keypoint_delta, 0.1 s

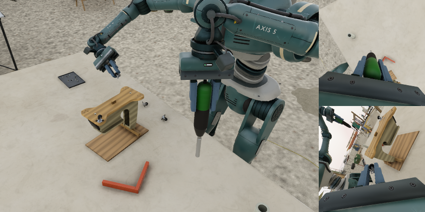R -191 596 1043, 52 28 -80, -70 69 -21, 15. L 100 376 510, 1 99 -14, -100 1 -3, 34. Base. Camera 800, 0 60 80, 100 0 0

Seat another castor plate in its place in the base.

R509499460502484502519454498 L500498500534500502467501500
